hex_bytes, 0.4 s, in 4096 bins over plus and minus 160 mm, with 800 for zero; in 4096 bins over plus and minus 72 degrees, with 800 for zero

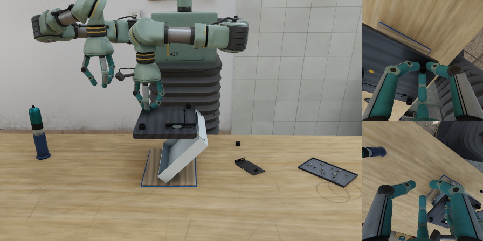R -269 255 1004, 0 100 1, 100 0 -4, 34, tips 0 -25 146, 22 13 147, -22 13 147. L -112 332 965, 1 100 2, -84 -1 54, 16, tips 0 17 145, 13 -7 144, -13 -8 144. Base. Camera 515, 0 37 93, 100 1 0

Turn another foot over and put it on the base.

800800800800800800C238008008008008008008008008007F88087C5800800800D4B8008368018297E38037D37E6802800800800
